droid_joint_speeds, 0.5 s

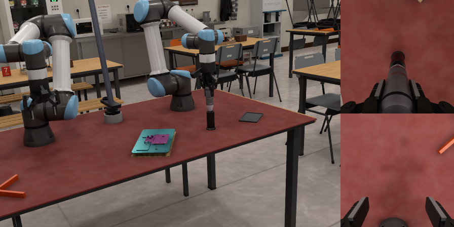R joints -28 -27 128 101 90 -28, 378 -437 986, 0 -1 -100, 0 -100 1, 81. L joints -7 -11 124 113 89 -97, 457 334 950, 2 0 -100, -100 0 -2, 36. Camera 1955 -728 1427, -83 47 -30, 50 86 -6

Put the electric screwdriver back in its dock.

[0.00, 0.00, 0.00, 0.00, 0.00, 0.00, 0.05, 0.00, 0.02, 0.04, 0.06, 0.00, 0.00, 1.00]
